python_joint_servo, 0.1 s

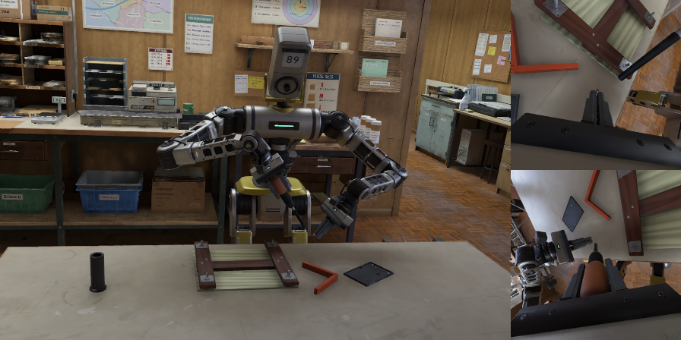R joints 65 44 -62 121 89 -74 71, 372 -42 1003, 2 57 -82, 0 -82 -57, 34. L joints 38 47 -56 109 -99 66 -18, 385 93 853, -1 -59 -81, -90 -35 27, 2. Torso joints 426. Base. Camera 1874 -374 1515, -95 15 -28, 14 99 6
right.servo_j([1.129, 0.761, -1.078, 2.108, 1.558, -1.297, 1.242])
right.gripper.move(0.034)
left.servo_j([0.665, 0.822, -0.976, 1.906, -1.724, 1.150, -0.313])
left.gripper.move(0.002)
torso.move(0.426)
base.move(0.000, 0.000, 0.000)

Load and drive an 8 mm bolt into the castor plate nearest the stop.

right.servo_j([1.130, 0.762, -1.077, 2.109, 1.559, -1.297, 1.243])
right.gripper.move(0.025)
left.servo_j([0.635, 0.829, -0.977, 1.950, -1.692, 1.091, -0.637])
left.gripper.move(0.000)
